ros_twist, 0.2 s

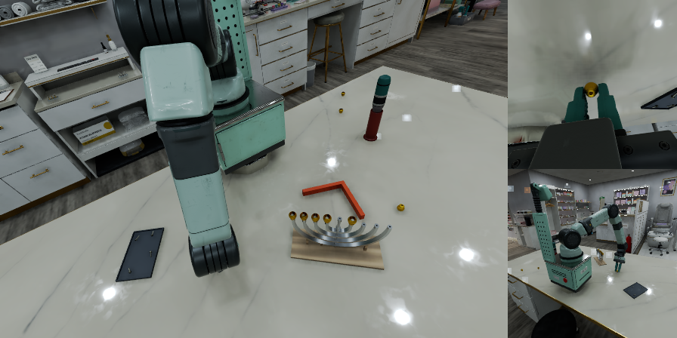R 301 -260 796, -53 -1 -85, 2 -100 0, 17. Camera 637 -253 1330, -67 29 -68, 51 84 -15

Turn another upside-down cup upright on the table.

twist: {linear: {x: -0.065, y: -0.057, z: -0.005}, angular: {x: -0.01, y: 1.07, z: -0.05}}
gripper: {position: 0.015}
